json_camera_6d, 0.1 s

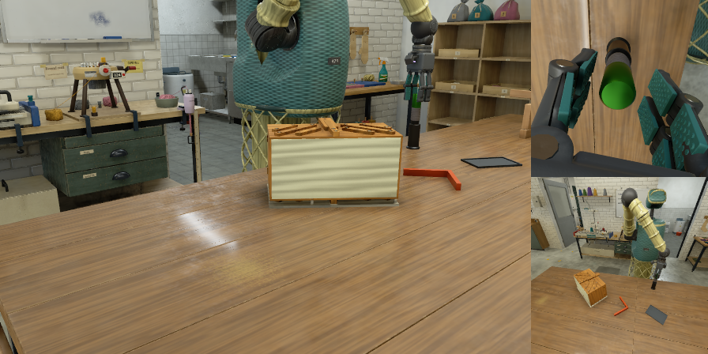R 531 -283 1631, -2 96 27, -40 -25 88, 54. Base. Camera 387, -1 -96 -29
{"arm": {"position": [0.531, -0.283, 1.631], "rotation": [-0.914, 0.093, -0.395, -0.405, -0.250, 0.880], "gripper": 0.054}, "base": [0.000, 0.000, 0.000]}

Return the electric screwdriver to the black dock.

{"arm": {"position": [0.531, -0.320, 1.618], "rotation": [-0.914, 0.088, -0.395, -0.404, -0.253, 0.879], "gripper": 0.054}, "base": [0.000, 0.000, 0.000]}
